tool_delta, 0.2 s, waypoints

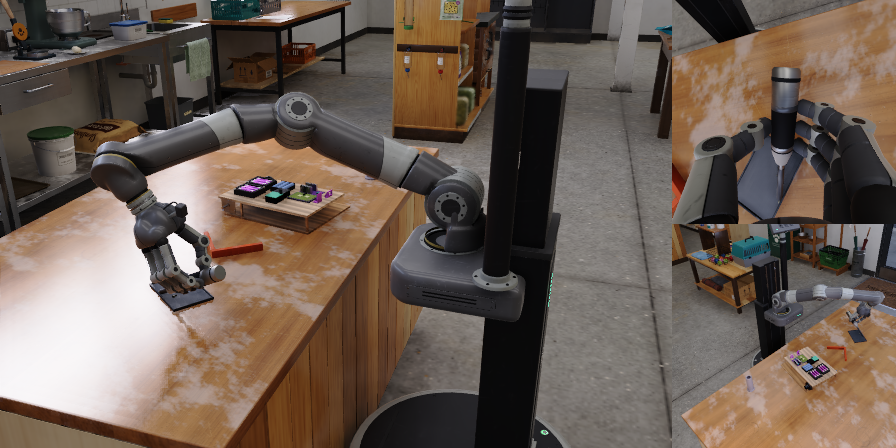R -308 662 1280, 52 84 -11, -50 20 -84, 28, tips 0 -27 176, 30 24 178, 0 24 177, -30 24 178. Base. Camera 751, -1 39 92, 100 2 0

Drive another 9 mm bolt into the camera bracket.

R490495494500500500485t500527489i500485495m500486495r500486496 B500500500
